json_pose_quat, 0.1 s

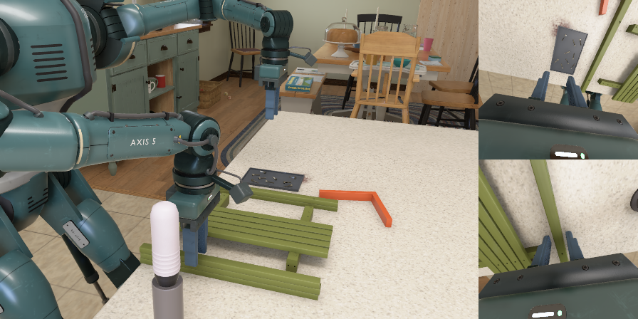R 447 -142 40, 0 0 -100, 2 -100 0, 30. L 459 306 171, 0 0 -100, 2 -100 0, 34. Base. Camera 698 -715 452, -28 89 -36, 95 31 2
{"right": {"position": [0.447, -0.142, 0.040], "rotation": [0.000, -1.000, -0.011, 0.001], "gripper": 0.030}, "left": {"position": [0.459, 0.306, 0.171], "rotation": [0.000, -1.000, -0.010, 0.002], "gripper": 0.034}, "base": [0.000, 0.000, 0.000]}

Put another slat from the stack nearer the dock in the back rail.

{"right": {"position": [0.446, -0.142, 0.038]}}
